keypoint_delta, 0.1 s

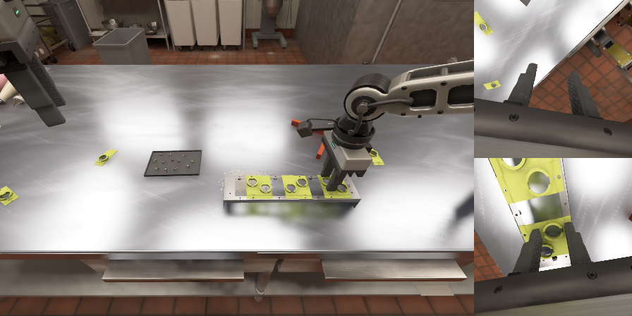R 214 379 310, 0 100 0, -1 0 100, 31. L -254 154 255, 0 100 0, 50 0 -87, 42. Base. Head 0 45. Camera 436, 0 71 71, 100 0 0

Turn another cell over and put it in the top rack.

R499499500500500491500500509 L500500500 B500500500
